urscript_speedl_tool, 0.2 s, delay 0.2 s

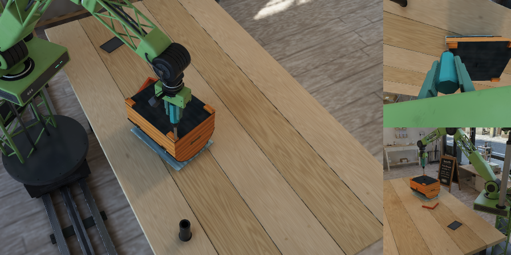R -66 1030 898, -1 100 0, -85 -1 52, 32. Base. Camera 1368, -1 77 63, 100 1 0

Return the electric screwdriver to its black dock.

speedl(in_tool([0.162, -0.131, -0.028, 0.00, 0.02, 0.23]), a=5)
rq_move(255)
set_base([0.000, 0.000, 0.00])
